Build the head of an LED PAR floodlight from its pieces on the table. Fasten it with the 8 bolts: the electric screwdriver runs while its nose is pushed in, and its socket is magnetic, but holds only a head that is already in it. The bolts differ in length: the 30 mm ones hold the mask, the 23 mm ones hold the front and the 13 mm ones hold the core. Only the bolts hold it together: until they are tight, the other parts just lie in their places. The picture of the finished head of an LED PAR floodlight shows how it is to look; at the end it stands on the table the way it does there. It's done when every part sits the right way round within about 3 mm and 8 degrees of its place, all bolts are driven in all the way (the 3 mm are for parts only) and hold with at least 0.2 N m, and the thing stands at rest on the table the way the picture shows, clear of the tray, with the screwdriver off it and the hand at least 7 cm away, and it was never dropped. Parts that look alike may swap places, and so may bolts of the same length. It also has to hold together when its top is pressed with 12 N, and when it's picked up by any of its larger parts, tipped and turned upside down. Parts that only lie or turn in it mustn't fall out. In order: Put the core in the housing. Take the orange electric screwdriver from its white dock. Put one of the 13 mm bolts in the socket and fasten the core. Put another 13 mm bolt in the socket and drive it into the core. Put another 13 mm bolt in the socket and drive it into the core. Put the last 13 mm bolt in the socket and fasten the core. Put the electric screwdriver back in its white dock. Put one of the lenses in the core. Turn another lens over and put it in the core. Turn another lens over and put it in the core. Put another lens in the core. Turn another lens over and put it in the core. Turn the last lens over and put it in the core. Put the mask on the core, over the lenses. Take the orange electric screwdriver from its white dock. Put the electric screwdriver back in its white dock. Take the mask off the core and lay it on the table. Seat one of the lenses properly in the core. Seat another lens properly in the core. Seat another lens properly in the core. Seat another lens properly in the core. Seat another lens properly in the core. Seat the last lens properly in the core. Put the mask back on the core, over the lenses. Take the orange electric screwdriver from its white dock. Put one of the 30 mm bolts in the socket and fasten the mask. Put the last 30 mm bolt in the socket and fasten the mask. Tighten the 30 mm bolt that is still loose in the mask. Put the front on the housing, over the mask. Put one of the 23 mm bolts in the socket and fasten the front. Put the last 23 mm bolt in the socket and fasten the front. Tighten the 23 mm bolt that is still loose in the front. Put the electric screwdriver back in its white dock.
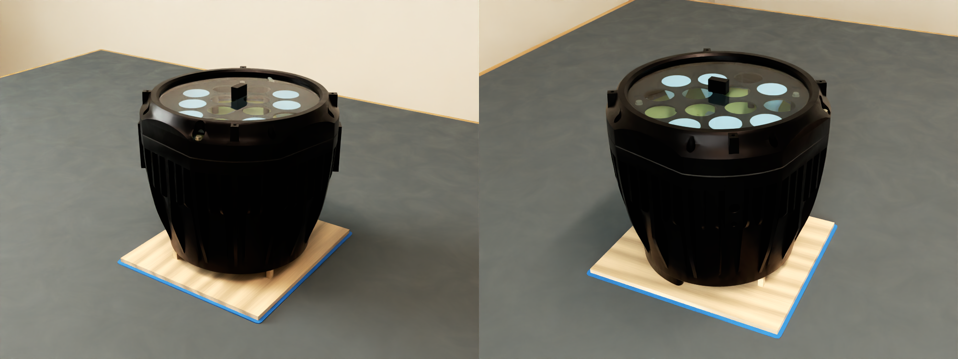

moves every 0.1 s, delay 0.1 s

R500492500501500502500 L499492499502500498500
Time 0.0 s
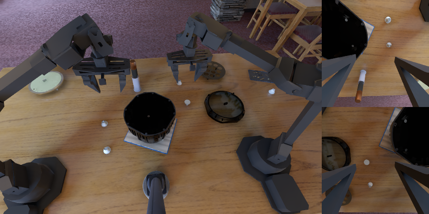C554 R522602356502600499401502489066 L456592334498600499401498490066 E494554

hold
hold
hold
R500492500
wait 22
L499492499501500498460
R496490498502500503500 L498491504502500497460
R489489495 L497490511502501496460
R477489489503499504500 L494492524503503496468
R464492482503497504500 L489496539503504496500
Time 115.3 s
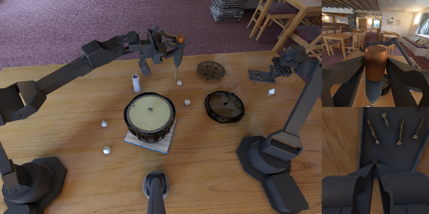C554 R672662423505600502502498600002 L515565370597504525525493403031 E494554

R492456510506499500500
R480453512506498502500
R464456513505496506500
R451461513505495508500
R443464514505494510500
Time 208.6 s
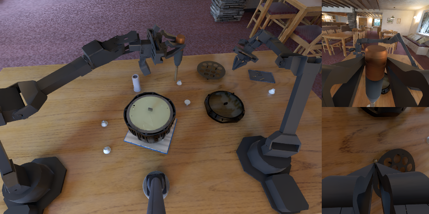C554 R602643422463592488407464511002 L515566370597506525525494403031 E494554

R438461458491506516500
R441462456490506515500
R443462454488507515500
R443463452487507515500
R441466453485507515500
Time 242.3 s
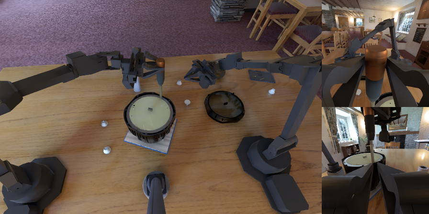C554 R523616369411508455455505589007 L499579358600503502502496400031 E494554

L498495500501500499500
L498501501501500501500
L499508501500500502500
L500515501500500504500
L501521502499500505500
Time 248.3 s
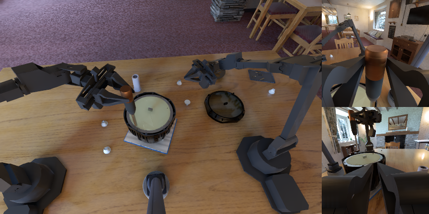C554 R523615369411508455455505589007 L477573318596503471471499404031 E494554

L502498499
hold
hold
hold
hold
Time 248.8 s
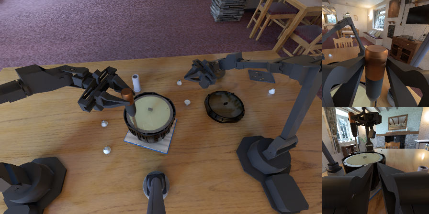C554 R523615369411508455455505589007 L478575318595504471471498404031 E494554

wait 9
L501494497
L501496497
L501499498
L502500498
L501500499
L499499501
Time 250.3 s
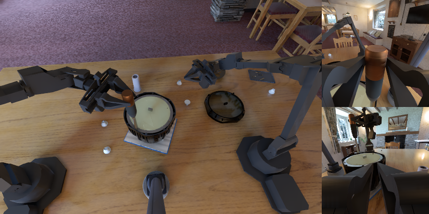C554 R523615369411508455455505589007 L478577318596504471471498404031 E494554

L498498501
L498497501
hold
hold
L499496501
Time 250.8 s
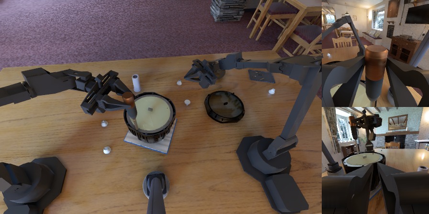C554 R523615369411509455455505589007 L478579318595503470470498405031 E494554

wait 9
L499498500501500499500
L500502500501500500500
L501507500501500502500
L501512500500500503500
L501517500500500504500
L501520500501501505500
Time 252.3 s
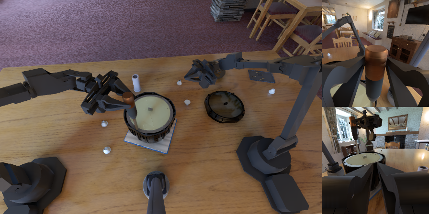C554 R523615369411509455455505589007 L478579319595503470470498405031 E494554

L501521500501501505500
hold
L500517500
hold
L501516500
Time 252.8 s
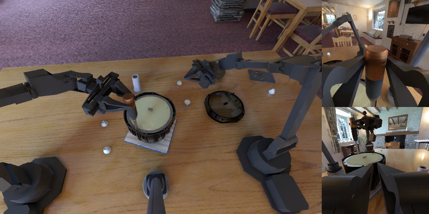C554 R523615369411509455455505589007 L478581319595503470470498405031 E494554

hold
L500515500
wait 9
L500512499501501503500
L500505499501500502500
L499498498502500500500
L498491497502500498500
L498486496502500497500
L498482496503500497500
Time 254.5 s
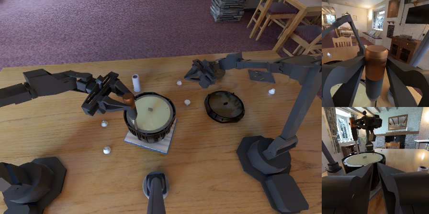C554 R523615369411509455455505589007 L478580318595503470470498405031 E494554

L498479496503501496500
L498475496
L497470496
L497464496
L496462496
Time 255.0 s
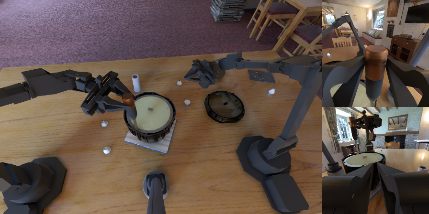C554 R523615369411509455455505589007 L478579318595504470470499405031 E494554

L496466496
hold
L497476497
L497478497
hold
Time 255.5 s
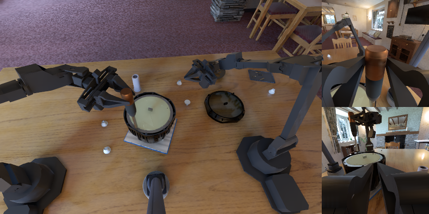C554 R523615369411509455455505589007 L478574318595503469469498405031 E494554

hold
hold
hold
hold
hold
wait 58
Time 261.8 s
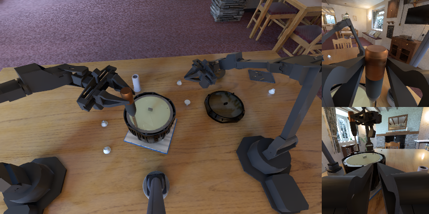C554 R523615369411509455455505589007 L478574318595503469469499405031 E494554

hold
hold
E503500
E519500
E543500
E561499
E560499
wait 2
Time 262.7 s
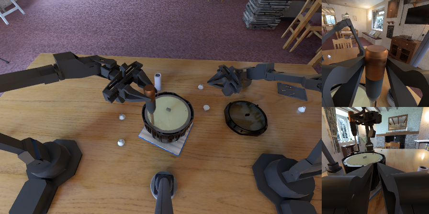C553 R551619367404509472472505596007 L497578325588503453453499412031 E508554

hold
hold
hold
hold
hold
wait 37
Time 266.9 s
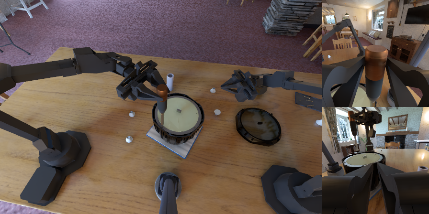C553 R564619361402509482482505598007 L506577325583503444444499417031 E510554

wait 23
E489500
E467500
E445500
E437500
E452500
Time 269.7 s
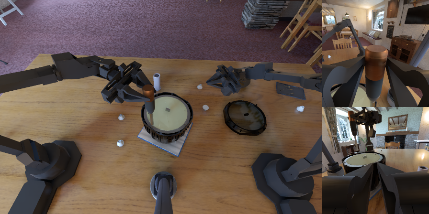C554 R547616365405509470470505595007 L494574322589503455455499411031 E499554

hold
hold
hold
hold
hold
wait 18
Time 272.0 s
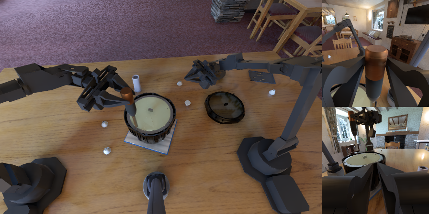C554 R524615369411509455456505590007 L478573318595503469469499405031 E494554

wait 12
R500490500502500501539
R499492498506498500500 L499483502501499497500
R498495494511496499500 L501482507501498497500
R497503488518491497500 L502479518501495497500
R495510482525486494500 L504478531501491498500
R496518477532481492500 L504479547501487498500
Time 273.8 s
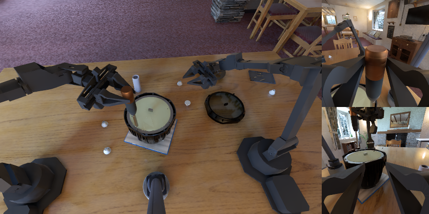C554 R524619367414516452451499587044 L478572320596503471471499404031 E494554

R498524476537477490500 L504480560501483498500
R502526479540474490500 L502480569501481498500
R506525485541472491500 L499481575501480498500
R509522492541471492500 L495480576502480497500
R511519498540470493500 L492480577502479497500
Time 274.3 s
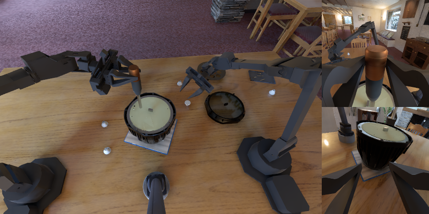C554 R525633358437552443424474560046 L480570343600505492493498400031 E494554

R512515504540469493500 L489480576502479497500
R511511509539468494500 L486480574501479497500
R510507515538467495500 L482482572501480496500
R509503520538466495500 L479484571501480495500
R508498525537466495500 L476490570502480496500
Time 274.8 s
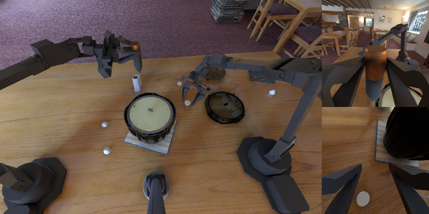C554 R531644359468583455406467507046 L477569372598505519520497402031 E494554

R506493529536465495500 L475497569503480496500
R504488532535465495500 L474506566503481497500
R501485533534465495500 L473514562503482498500
R500490530530468494500 L474522552501485498500
R498498526525471494500 L475527542500487499500
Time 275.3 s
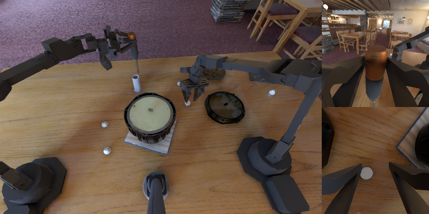C554 R535647367491598481412483456046 L469577396591505541541496409031 E494554

R497506519519478495500 L480523529500490499500
R496513513513485497500 L486518518
R496519507508491498500 L492509509
R496519503 L495500504501498498500
R496514501
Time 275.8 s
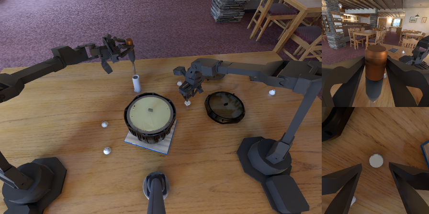C554 R535652375500600504428503431046 L463591408585507552552496415031 E494554

R497509499501498501500
L497488500
R497500499
hold
hold
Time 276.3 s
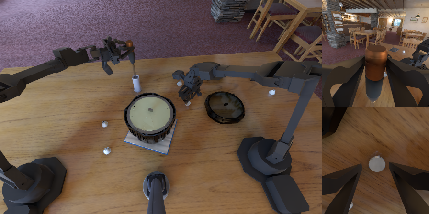C554 R534656375501600505429504430046 L462592408585507552553495415031 E494554

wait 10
L498489500
L499494500
L500504499502500498500
L502514499
L503522498
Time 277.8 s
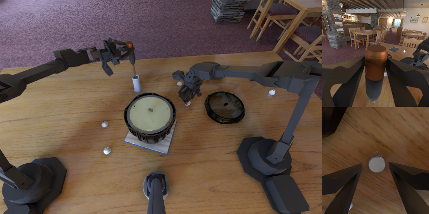C554 R534656375501600505429504430046 L462594409585507553553496415031 E494554

L502527497502500498500
L502525497
L502520497
L502511498
L502503498
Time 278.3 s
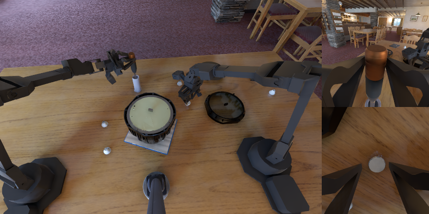C554 R534656375501600505429504430046 L462609409584508553553496415031 E494554

hold
hold
hold
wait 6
L502487499
L502488502
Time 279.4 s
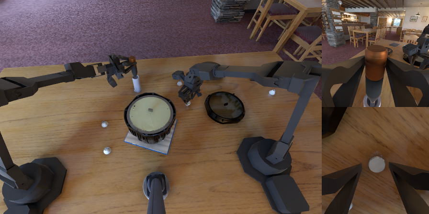C554 R534656375501600505429504430046 L462612408585508553553495416031 E494554

L501488506
L500492506
L497496504
L496497503
L495497503
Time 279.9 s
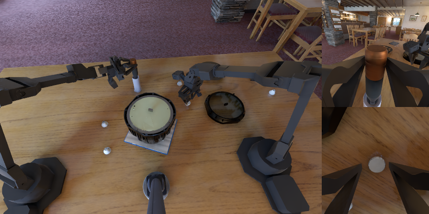C554 R534656375501600505429504430046 L463616409585508552552495415031 E494554

L495496503
L497493502
L497490502
hold
hold
hold
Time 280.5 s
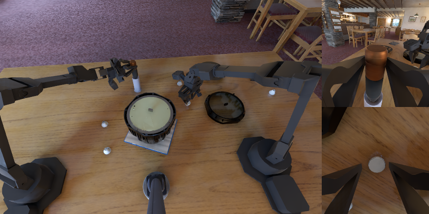C554 R535656375501600505429504430046 L462618409585507552552495415031 E494554

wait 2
L497490502502499499525
L497491502
L497492502
L497494502
L497496502501499500500
hold
